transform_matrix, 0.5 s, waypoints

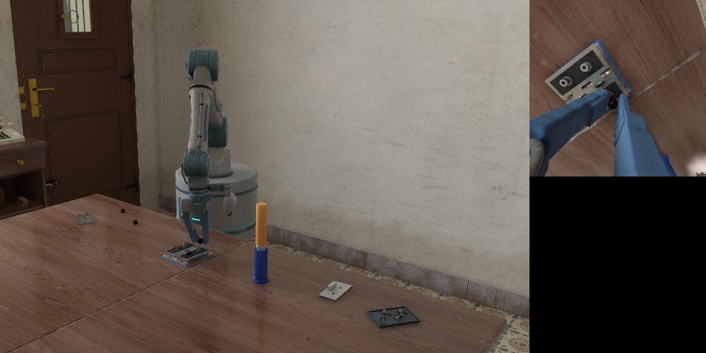R 457 331 817, -4 5 -100, -58 81 7, 14. Base. Camera 1737 1486 1505, -78 -56 -27, -59 81 1
matrix: -0.816 -0.576 -0.040 0.457 -0.578 0.815 0.052 0.331 0.002 0.065 -0.998 0.817; gripper: 0.014
base: 0.000 0.000 0.000

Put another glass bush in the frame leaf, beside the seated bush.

matrix: -0.816 -0.577 -0.039 0.459 -0.578 0.814 0.052 0.332 0.002 0.065 -0.998 0.812; gripper: 0.000
